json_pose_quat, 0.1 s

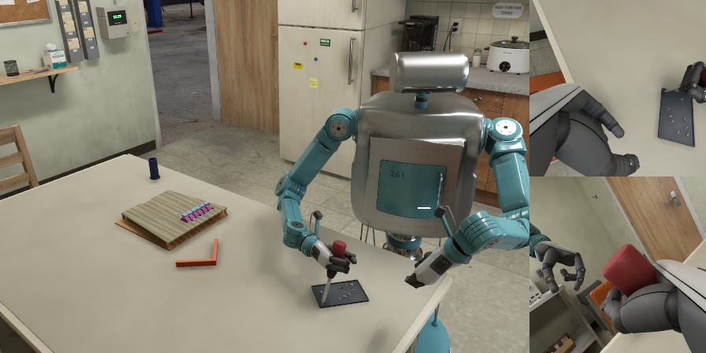R 457 -112 127, -9 97 -23, 98 12 13, 0, tips 35 65 102, 20 39 66, 5 39 66. L 510 35 179, -66 -34 -68, -74 44 50, 14, tips 15 -26 124, 15 -68 125, 7 -44 74. Base. Camera 1510 2 899, -85 -31 -43, -33 94 -3
{"right": {"position": [0.457, -0.112, 0.127], "rotation": [0.430, -0.486, -0.614, -0.449], "gripper": 0.000, "thumb": [0.035, 0.065, 0.102], "index": [0.020, 0.039, 0.066], "middle": [0.005, 0.039, 0.066]}, "left": {"position": [0.510, 0.035, 0.179], "rotation": [0.399, 0.527, -0.749, -0.056], "gripper": 0.014, "thumb": [0.015, -0.026, 0.124], "index": [0.015, -0.068, 0.125], "middle": [0.007, -0.044, 0.074]}, "base": [0.000, 0.000, 0.000]}

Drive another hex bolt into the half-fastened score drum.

{"right": {"position": [0.436, -0.109, 0.114], "rotation": [0.401, -0.454, -0.679, -0.415], "thumb": [0.034, 0.068, 0.101], "index": [0.022, 0.047, 0.057], "middle": [0.006, 0.047, 0.058]}, "left": {"position": [0.510, 0.035, 0.178], "thumb": [0.015, -0.027, 0.124], "middle": [0.006, -0.044, 0.074]}}
